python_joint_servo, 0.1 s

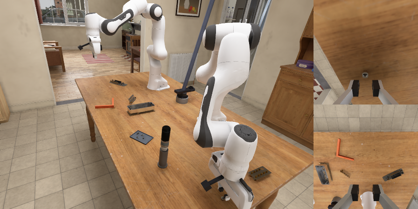R joints -1 -1 4 120 0 61 4, 600 -329 329, 0 0 -100, 0 -100 0, 24. L joints -38 30 -12 127 15 24 -75, 397 784 43, 1 0 -100, -22 -98 -1, 23. Camera 879 1028 630, -47 -76 -45, -87 50 6
right.servo_j([-0.013, -0.018, 0.071, 2.097, -0.003, 1.064, 0.062])
right.gripper.move(0.024)
left.servo_j([-0.660, 0.522, -0.210, 2.221, 0.267, 0.417, -1.313])
left.gripper.move(0.023)

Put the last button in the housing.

left.servo_j([-0.667, 0.558, -0.200, 2.206, 0.283, 0.396, -1.302])
